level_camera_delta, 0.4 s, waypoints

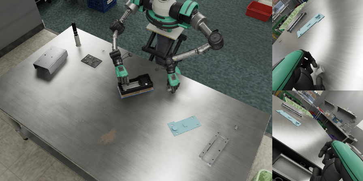R -72 1249 1080, 15 93 -32, 32 -36 -88, 18, tips 17 24 107, 17 70 107, 6 43 74, -10 40 66, -21 39 59. L 244 1348 1108, -2 100 0, -34 0 94, 14, tips 17 -26 106, 17 -68 108, 7 -44 74, -10 -40 66, -21 -39 60. Base. Camera 1349, 0 77 63, 100 1 0

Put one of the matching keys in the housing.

R500500500500500500501t500499499i500499500m500500500r500500500l500500499 L500508500500500500499t500500500i499500500m500500500r500500499l499500499
